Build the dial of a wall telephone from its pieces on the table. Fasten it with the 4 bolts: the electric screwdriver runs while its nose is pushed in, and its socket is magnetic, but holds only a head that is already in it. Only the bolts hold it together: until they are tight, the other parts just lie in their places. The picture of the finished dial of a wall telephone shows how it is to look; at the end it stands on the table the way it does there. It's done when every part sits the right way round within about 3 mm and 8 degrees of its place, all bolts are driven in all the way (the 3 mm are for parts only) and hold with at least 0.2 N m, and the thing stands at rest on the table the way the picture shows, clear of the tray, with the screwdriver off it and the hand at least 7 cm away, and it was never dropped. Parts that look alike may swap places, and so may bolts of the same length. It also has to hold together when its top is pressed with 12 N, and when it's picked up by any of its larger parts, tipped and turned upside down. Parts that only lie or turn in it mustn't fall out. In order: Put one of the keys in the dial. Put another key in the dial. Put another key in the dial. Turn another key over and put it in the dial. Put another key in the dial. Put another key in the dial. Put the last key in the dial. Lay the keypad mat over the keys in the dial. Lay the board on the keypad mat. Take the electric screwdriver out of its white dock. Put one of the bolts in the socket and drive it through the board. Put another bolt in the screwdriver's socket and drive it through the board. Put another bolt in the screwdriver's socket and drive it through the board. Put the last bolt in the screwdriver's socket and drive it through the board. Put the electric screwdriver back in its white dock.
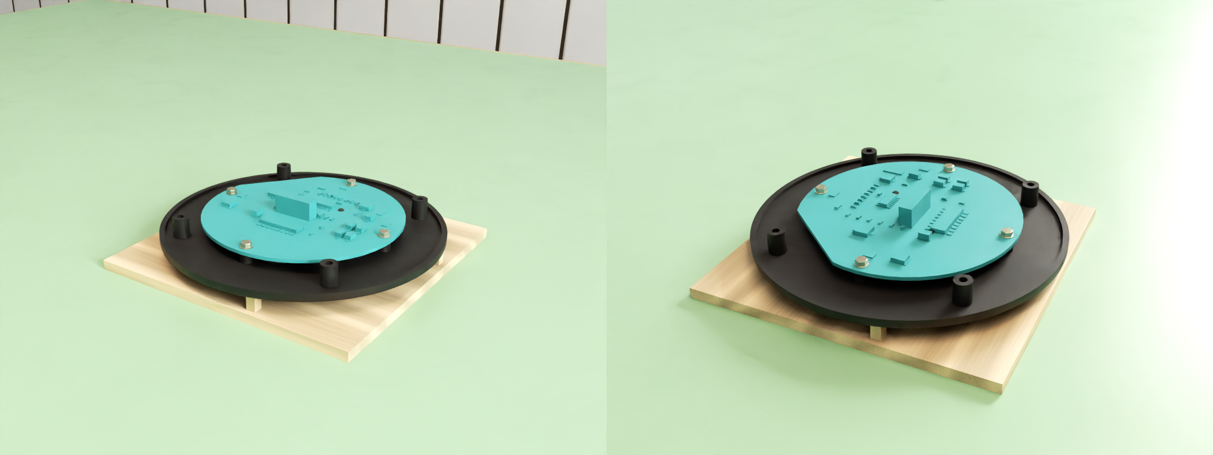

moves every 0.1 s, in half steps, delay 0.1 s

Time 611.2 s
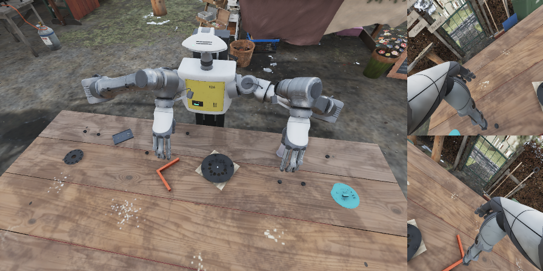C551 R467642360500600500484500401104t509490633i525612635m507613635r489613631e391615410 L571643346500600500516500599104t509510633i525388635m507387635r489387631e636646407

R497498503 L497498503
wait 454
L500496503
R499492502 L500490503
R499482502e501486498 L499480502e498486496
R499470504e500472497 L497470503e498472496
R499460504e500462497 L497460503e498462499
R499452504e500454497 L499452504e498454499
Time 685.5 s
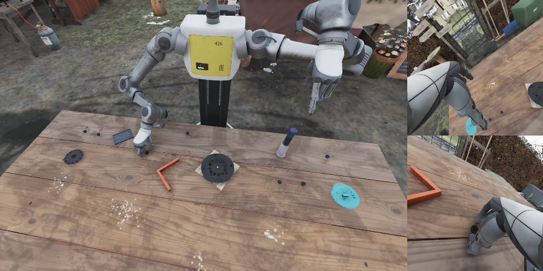C551 R417714397504599485439491421017t516527622i517574623m507547580r489544571e380674498 L579594365500600500516500599074t509510633i516388634m507453580r490456571e644598426

Rt501505500i501496500
Rt501504500i501496500
Rt501504500i500496500
Rt501504500i500496500
Rt501504500i500496500
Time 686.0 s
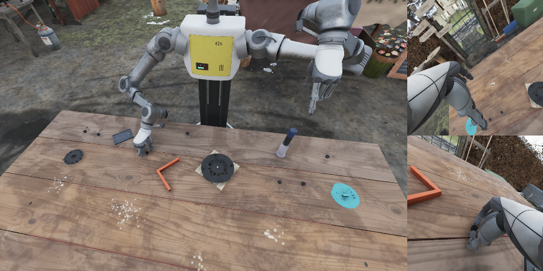C551 R417714397504599485439491421006t517535622i519568623m507547580r489544571e380674498 L579594365500600500516500599074t509510633i516388634m507453580r490456571e644598426

Rt500501500i500499500
Rt500503499i500497498m500500499r500500499
Rt500503499i501496498m500500497r500500497
Rt500505499i501495498m500500496
Rr500500497
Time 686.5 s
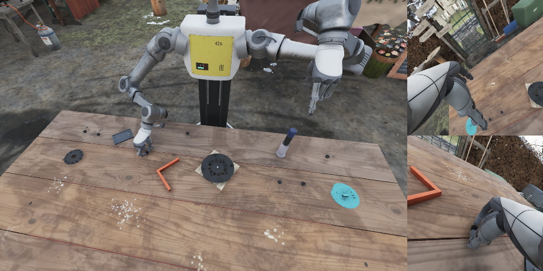C551 R417714397504599485439491421004t517536622i519566623m507547578r489544569e380674498 L580594365500600500516500599074t509510633i516388634m507453580r490456571e644598426

Rt500504499m500500497r500500497
Rt500504499m500500497r500500497
Rt500504499m500500497r500501497
Rt500504499m500501497
Rt500504499
Rt500504499
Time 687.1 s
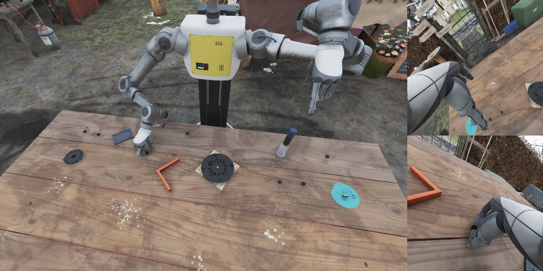C551 R417714397504599485439491421004t517537622i519566623m507547572r489545564e380674498 L580594365500600500516500599074t509510633i516388634m507453580r490456571e644598426

Rt500504499
Rt500504499
Rt500504499
Rt500504499
Rt500504499
Rt500504499
Rt500504499
Rt500504499
Rt500504499
Rt500504499
Rt500504499
Rt500504499
Rt500504499
Rt500504499
Rt500504499
Rt500504499
Rt500504499
Ri500496499
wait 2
Rt500504499
Rt500504499
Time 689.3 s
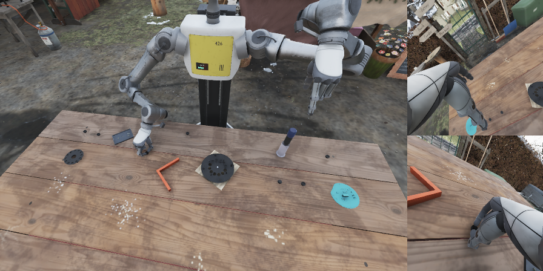C551 R417714397504599485439491421004t517537622i518566623m507548572r489545564e380674498 L580594365500600500516500599074t509510633i516388634m507453580r490456571e644598426

Rt500504499
Rt500504499
Rt500504499
Rt500504499 L500500503t500496501i500507502e503494505
R500494503t500504499 L506516500t501493501i500510502e514492520
R503486503t500504499 L514536493t501490501i500512501e524494537
R513476498t500505498i501495498 L528562490t502490500i500511500
R526470491t500505498i501494498m500500499r500501499 L537584488t502491499i500510497
R551466481t500506498i501493497m500500498r500501498e525510450 L544592486499502502500t502491498i500510494e531544549
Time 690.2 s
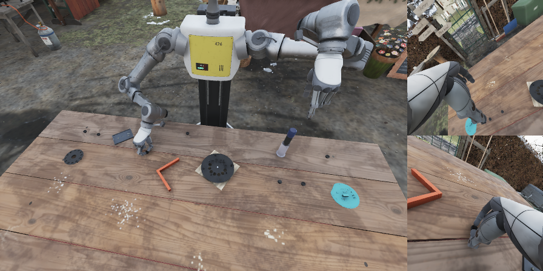C551 R418712397504599485439491421003t518537622i518566624m507548572r489545564e380675496 L582602364501600500516500599056t510500634i516402636m507453580r490456571e649597433

R572472476502498501500t499506499m500500497r500501497 L546594487497504503500t502491494i500510491
R583476472502494501500t500505499m500501498 L547594486496506505500t502490492i500509491e527550551
R587480470500494500500t499505499i501492497m500501498 L549592487497506503500t503490490i501509494
R589482469500494500500t499505498r500501499 L547592486499506504500t502490493i501509497
R587486470500492500500t499505498e555518428 L543592484498508506500t502491496i500503499
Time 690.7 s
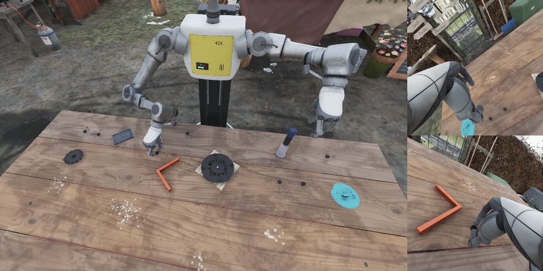C551 R437705390504599486442491419003t518538622i518566624m507549568r489546561e390680481 L594626359498600499520502598032t514484626i517418624m507453580r490456571e656609447

R587488470500492500500t499505498 L543594482496508505500t501493499i500503500
R586488469498492499500t499506498 L543594482496508505500t500498502i500501500
R586490469498492499500t499506498e558506440 L543594484497508503500t498501503i501508498m500500499r500500499
R585494470500492500500t499506498 L542594486496508505500t500490499i503518494m500500497r500500497
R585496470500492500500t499506498 L540596487496508505500t501478493i505525488m500500496
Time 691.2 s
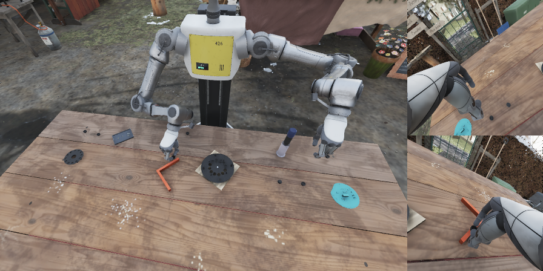C551 R458702382505599486447491416003t518538622i518565624m507549568r489547560e406684464 L605649354493600498527504596021t515476623i517424624m507453580r490456571e658623455

R585496470498492499500t499506498e560500447 L540600487499506504500t500498498i499494502m500500501r500500501
R583498469498492499500t499506498 L539598486499506504500i497485506
R583498469500490497500t499506498 L534596485496506505500
R587498470501490498500t499506498 L533598489496506505500t499505501
R586498472498492499500t499505498e565486456 L532602494497506503500
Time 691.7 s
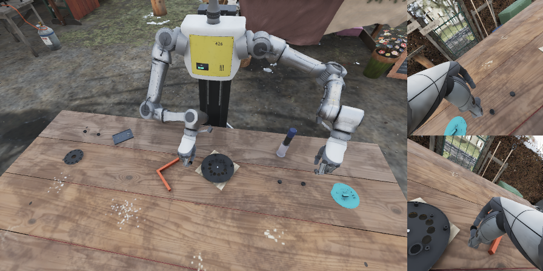C551 R483702373506599487454491412003t518538622i518565624m507549568r489547560e423684450 L617678349488599497534507594016t516472622i518426623m507453580r490456571e656637459

R586500472498492499500t499505498 L525600493499504502500
R586504472498492499500t499505498 L515594495
R586506472498492499500t499506498e567484466 L507574498498502499500
R583510472498494499500t499506498 L503552500
R562514478498496499500t499506499 L499526502
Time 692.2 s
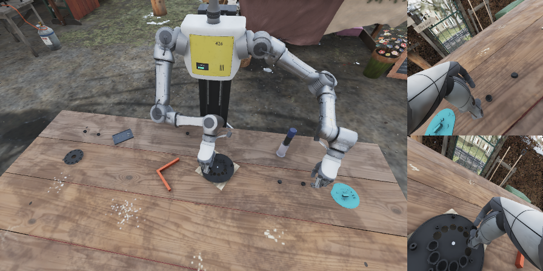C551 R504703365507599487460491409003t518537622i518565624m507549568r489547560e441680440 L623702348486599497537508593018t516473622i517425624m507453580r490456571e651649459

R542518486t499506499i502493496
R519512493t499506499
Rt499506498
Rt499506498 L499496502
Rt499506498
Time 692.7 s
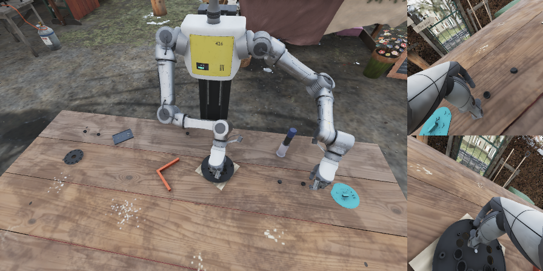C551 R517706361507599487462491408004t517537622i519565624m507549568r489547560e449678437 L623708347486599496537509592018t516473622i517425624m507453580r490456571e651651459

Rt499506498
Rt499506498
Rt499506498
Rt499506498
Rt499506498
Rt499506498
Rt499506498
Rt499506498
Rt499506498
Rt499506498
Rt499506498
Rt499506498
Rt499506498
Rt499506498
Rt499506498
Rt499506498
Rt499506498
Rt499506498i500493497
Rt499506498
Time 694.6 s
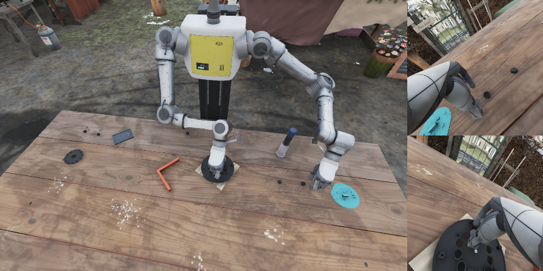C551 R517706361508599487462491408004t517537622i519565624m507549568r489547560e449678437 L623708347486599496537509592018t516473622i517425624m507453580r490456571e650651459

Rt500506498
Rt499506498
Rt499506498
Rt499506498
Rt499506498
Rt499506498
Rt499506498
R496504505t499506498
R493508508t499506498
R492510506t499506498
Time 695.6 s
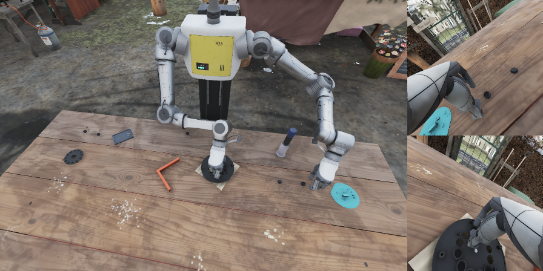C551 R516707361508599487462491408004t517537622i518565624m507549568r489547560e449679438 L623708347486599496537509592018t516473622i517425624m507453580r490456571e650651459

R495508503t499506498
R497506503t499506498
Rt499506498
R500500503t499506498
R499500504t499506498
R497500503t499506498
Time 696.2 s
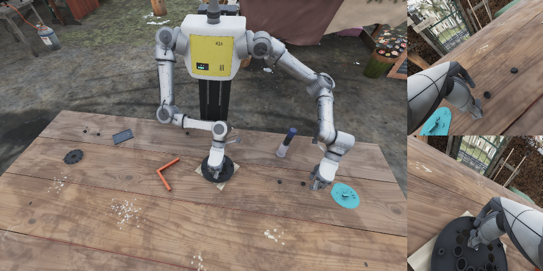C551 R516709361508599487462491408004t517537622i518565624m507549568r489547560e448680439 L623708347486599496537509592018t516473622i517425624m507453580r490456571e650651459

R496500502t499506498
Rt499506498
R497500500t499506498
R498498499t499506498
R498498499t499506498
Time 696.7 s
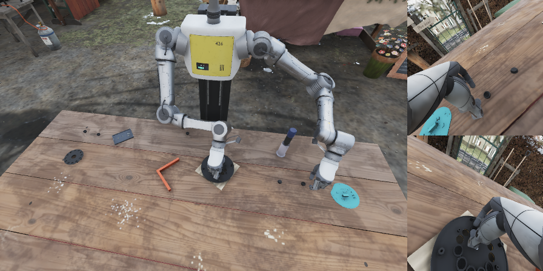C551 R516710361508599487462491408004t517537622i518565624m507549568r489547560e448680439 L623708347486599496537509592018t516473622i517425624m507453580r490456571e651651459

R500500500t499506498
R500500503t499507498
Rt499507498
R497500503t499507498
Rt499507498
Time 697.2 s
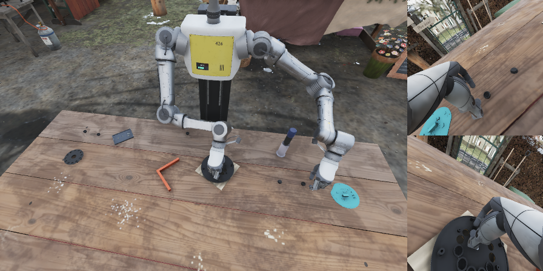C551 R516710361508599487462491408004t517537622i518565624m507549568r489547560e448680439 L623708347486599496537509592018t516473622i517425624m507453580r490456571e650651459

Rt499507498
R499500502t499507498
Rt499505498i501495497e497494495
Rt500502499i501498499
Rt500499500i500501500
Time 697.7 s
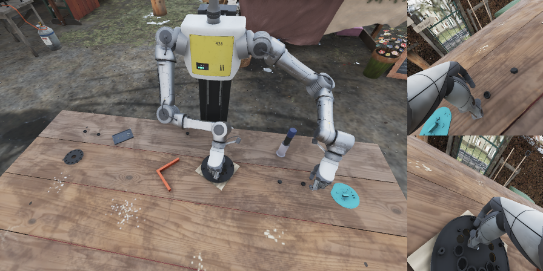C551 R516710361508599487462491408004t517537622i518565624m507549568r489547560e448680439 L623708347486599496537509592018t516473622i517425624m507453580r490456571e650651459

hold
Rt500499500
Rt500499500i500502500
Rt499497500i499503500
Rt499496500i499503500m500499505r500498504
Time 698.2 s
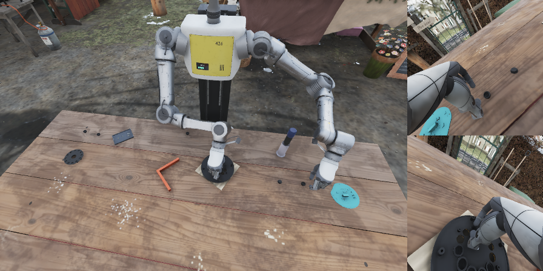C551 R516710361508599487462491408006t517535622i519566624m507549568r489547560e448679438 L623708347486599496537509592018t516473622i517425624m507453580r490456571e650651459

Rm500499506r500499505
Rt500499500i500501500m500500506r500499506
Rm500500506r500499506
Rm500500502
Rm500500502r500498504
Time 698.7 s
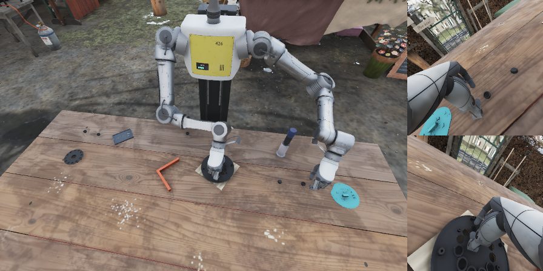C551 R516710361508599487462491408011t517532622i518569624m507548574r489545566e448679438 L623708347486599496537509592018t516473622i517425624m507453580r490456571e650651459

Rm500500502
hold
Rm500500502
Rm500500502
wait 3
R497494503
R499482504
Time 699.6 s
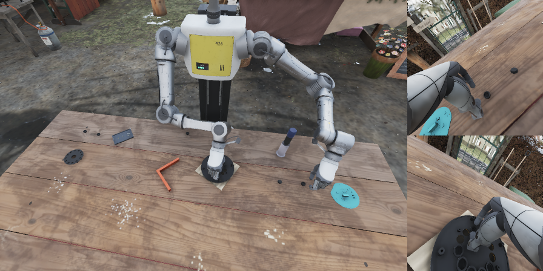C551 R516710361508599487462491408010t517532622i518569624m507547579r489543571e448679438 L623708347486599496537509592018t516473622i517425624m507453580r490456571e650651459

R496472505t500497500i500503500
R489468506t499495500i499505500
R482470508t499495500
R478476510m500499501
R482484508
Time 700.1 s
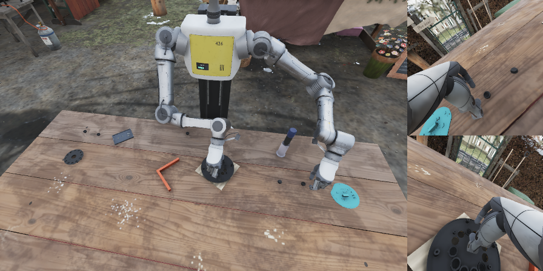C551 R514704362508599487462491408016t516528622i517574624m507548580r489543571e446679438 L623708347486599496537509592018t516473622i517425624m507453580r490456571e650651459

hold
hold
hold
R497498503
hold
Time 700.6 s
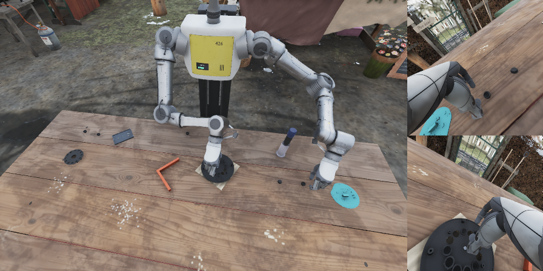C551 R512702363508599487462491408018t516527622i517574624m507547581r489543571e445679438 L623708347486599496537509592018t516473622i517425624m507453580r490456571e650651459

hold
hold
hold
R499498502
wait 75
L493500505
L485506508
L479516511
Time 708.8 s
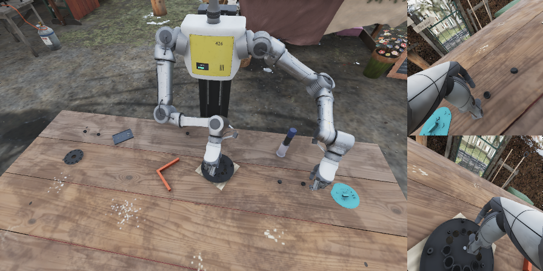C551 R512702363508599487462491408018t516527622i517574624m507547581r489543571e444679438 L623708347487599496537509592018t516473622i517425624m507453580r490456571e650651459

L477524511
L481526510499500502500
L488524508
L496516505
L499508502
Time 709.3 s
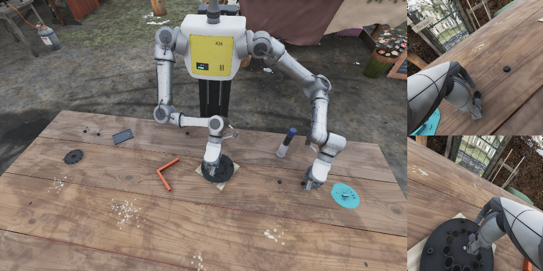C551 R512702363508599487462491408018t516527622i517574624m507547581r489543571e444679438 L618714349486599496537509592018t516473622i517425624m507453580r490456571e649655461

L499502502
hold
hold
hold
L499498502
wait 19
L499496502
L497494503
hold
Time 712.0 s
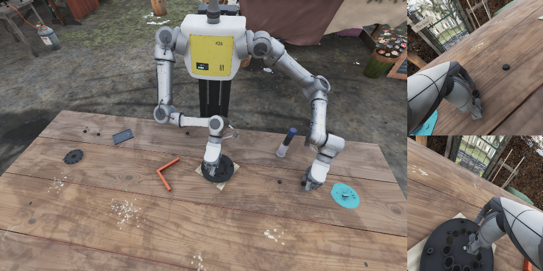C551 R512702363508599487462491408018t516527622i517574624m507547581r489543571e444679438 L618715349486599496537509592018t516473622i517425624m507453580r490456571e648656460

L499494502
hold
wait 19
L499498504t500498500i500502500
Lt501495500i501505500
Lt501495500
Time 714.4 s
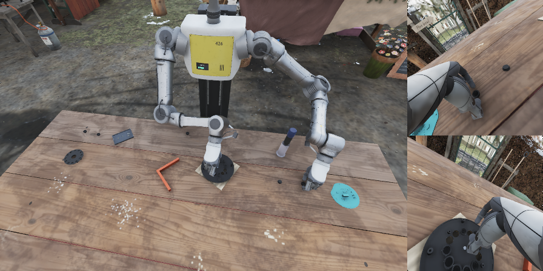C551 R512702363508599487462491408018t516527622i517574624m507547581r489543571e444679438 L618715349486599496537509592018t516473622i517426624m507453580r490456571e648656461

Lt501495500i501505500
Lt501495500i500505500
Lt501495500i500505500
Lt501495500i500505500
Lt500498500i500501500
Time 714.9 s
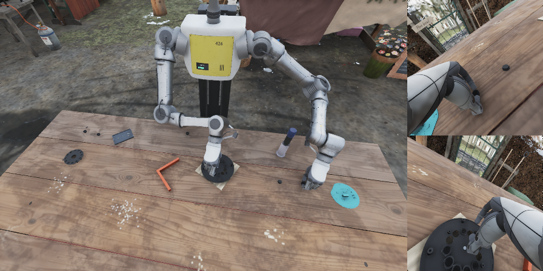C551 R512702363508599487462491408018t516527622i517574624m507547581r489543571e444679438 L618715350486599496537509592007t517466622i518433624m507453580r490456571e648656461

Lt500497499i500503498
Lt500495498i501505497m500500497r500500497
Lt500495498
Li501505499m500500496r500500497
Lm500500497r500500497
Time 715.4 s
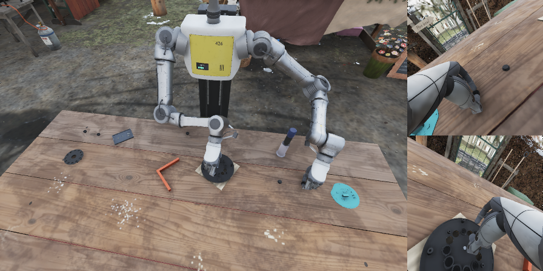C551 R512702363508599487462491408018t516527622i517574624m507547581r489543571e444679438 L618715350486599496537509592004t517464622i519435623m507453577r490456569e648656461

Lm500500497r500500497
Lm500500497r500500497
Lr499499498
Lm500499498
hold
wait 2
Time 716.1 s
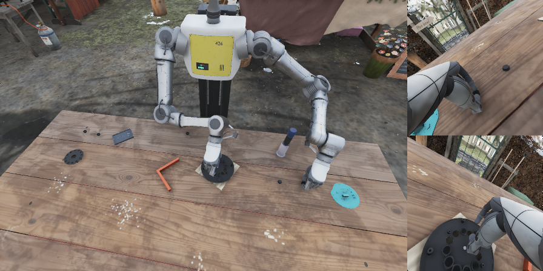C551 R512702363508599487462491408018t516527622i517574624m507547581r489543571e444679438 L618715349486599496537509592004t517464622i519435624m507452572r489455564e648656461

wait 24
R492492503 L499496502i501505498
R479482511 L499490502
R456476520e463500505 L496476502
R431476530 L492458503
R410482536500502500500 L480442504
R400488538e422510538 L464430508
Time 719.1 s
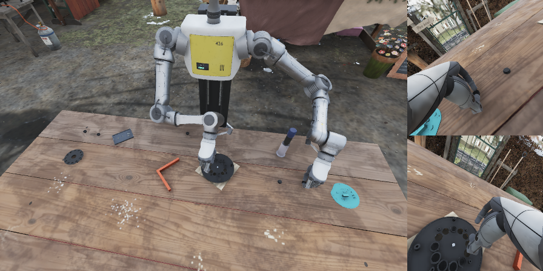C551 R505699366508599487462491408018t516527622i517574624m507547581r489543571e437680440 L618712349486599496537509592004t517464622i519435624m507452572r489455564e650654461

R398492538502504501500 L445430508
R402496539502506501500e425506543 L432438507502498501500
R403498537500506500500 L424448508502496501500
R400496538500506500500 L417456510500496500500
R399496539502506501500e426494554 L413464511500496500500t501495499
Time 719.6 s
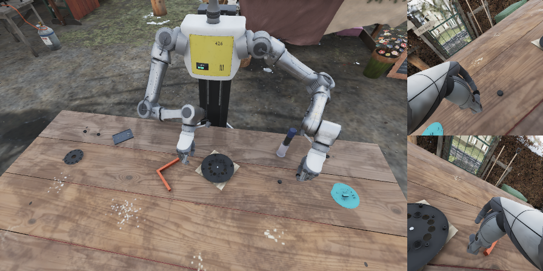C551 R480696375507599486459490409018t516527622i517574624m507547581r489543571e416682453 L605695351486599496536509593004t517464622i519435624m507452572r489455564e650651459

R401500543502506501500 L410472514500494500500i501506497m500500499r500499499
R404500543500506500500 L409476513500494500500t501494499i501507497m500500498r500499498
R405502542500508500500e430486564 L409482513500494500500t501493498m500500497r500499497e459542464
R403502540502508501500 L407486512500494500500
R403502540502506501500 L407490512500494500500i501508496m500499498r500499498
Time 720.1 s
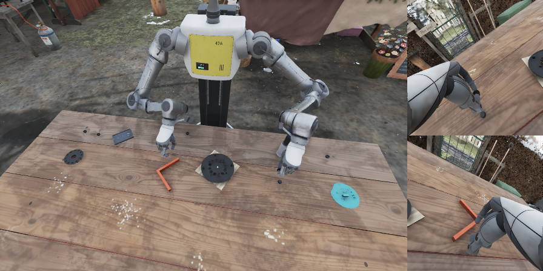C551 R452696387507599486453490412018t516527622i517574624m507547581r489543571e397680470 L580687354487599495530509595003t517463622i519435624m507452570r489454562e643659452

R403500540500506500500 L407492512500494500500
R403502540500508500500e440466578 L406496513500494500500
R402504539500508500500 L405500515500494500500
R403502537500508500500 L407502514500494500500
R406502537499508502500e452456575 L407506514500494500500
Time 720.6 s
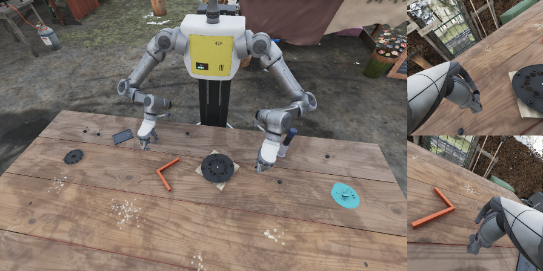C551 R426697397506599486448491415018t516527622i517574624m507547581r489543571e380673491 L556686356487599494525509597004t517463622i518435624m507451568r489453560e629669442

R406504537499508502500 L406508513500494500500
R405506539500506500500 L407514512500494500500
R405504542500506500500 L410520511500494500500
R406504543500508503500e471442573 L413528511500494500500
R405504542500508503500 L416532511499496502500
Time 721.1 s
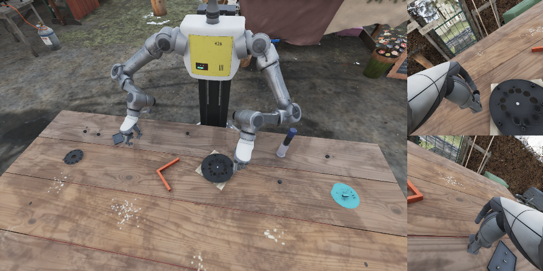C551 R403698405506599486443491418018t516527622i517574624m507547581r489543571e369660512 L533689359487599494519509598004t517463622i518435624m507451568r489453560e609679433

R405504539500508500500 L424542511499496502500
R406504540500508500500 L434554511500496500500
R406504540499508502500 L451556510
R405508539499508502500e493452550 L471550506
R405510539499506502500 L489536504499500502500
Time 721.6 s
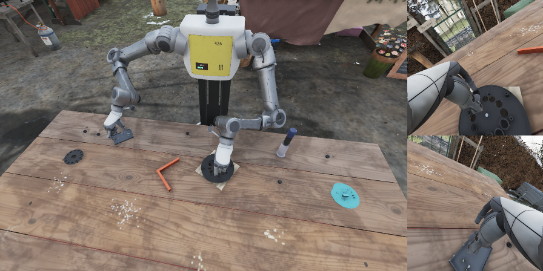C551 R375700417504599485437491423018t516527622i517574624m507547581r489543571e365645530 L512702362488599493515509598004t517463622i518435624m507451568r489453560e593686433

R405508539500506503500 L499518502
R403508540500508503500
R405508539499508502500
R406510537500506500500e498472520
R409512537500506500500
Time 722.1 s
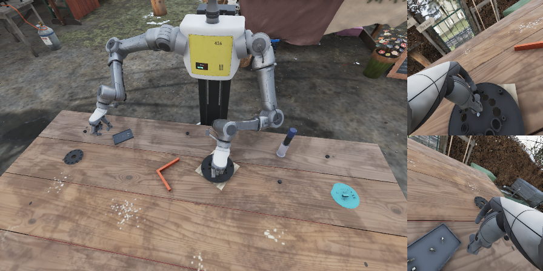C551 R349703427503599485433491426018t516527622i517574624m507547581r489543571e364635540 L510707362487599493515509598004t517463622i518435624m507451568r489453560e592687436

R423512533
R445512526500504503500
R470508516
R488504508
hold
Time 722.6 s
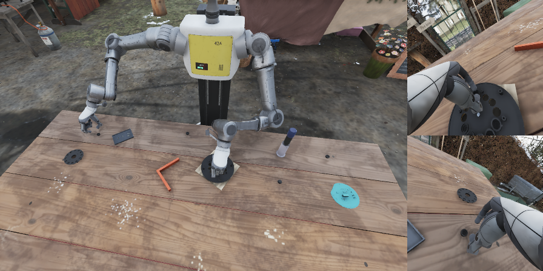C551 R331707434503599485431491429018t516527622i517574624m507547581r489543571e364631542 L510707362487599493515509598004t517463622i518435624m507451568r489453560e592688435

hold
R503496503
hold
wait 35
L504502501
L506508500
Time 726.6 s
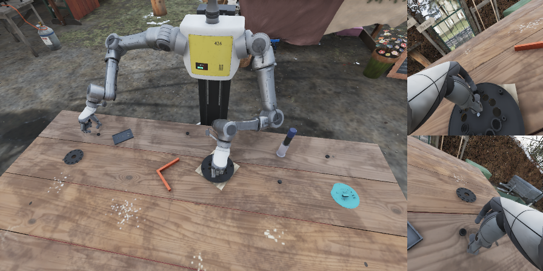C551 R331707434502599485430491429018t516527622i517574624m507547581r489543571e364631542 L510707362487599493515509598004t517463622i518435624m507451568r489453560e592688435

L506510500500498500500
L503510500
L502506501
L503504503
hold
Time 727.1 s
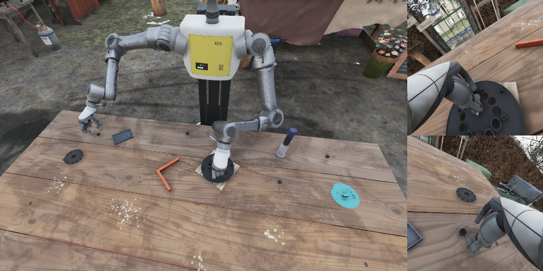C551 R331707434502599485430491429018t516527622i517574624m507547581r489543571e364631542 L510709362487599493514509599004t517463622i518435624m507451568r489453560e592688436

L503500503
L500500503
Le501496496
L499500502
L500500500
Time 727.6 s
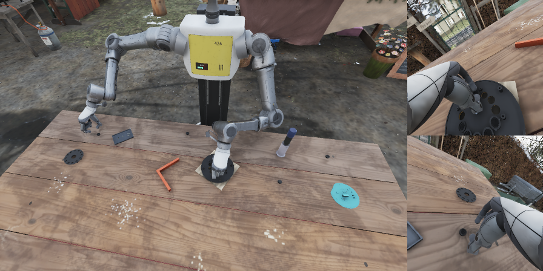C551 R331707434502599485430491429018t516527622i517574624m507547581r489543571e364631542 L510710362487599493514509599004t517463622i518435624m507451568r489453560e592688437

L501500498
L503500500
hold
L503500503
hold
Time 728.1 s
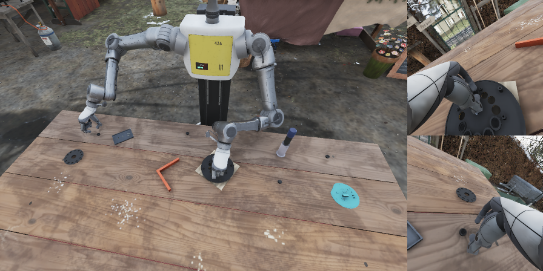C551 R331707434502599485430491429018t516527622i517574624m507547581r489543571e364631542 L510710362487599493514509599004t517463622i518435624m507451568r489453560e593688436

hold
hold
L502500501
hold
L502502501t500494499
Lt500497499i500504498
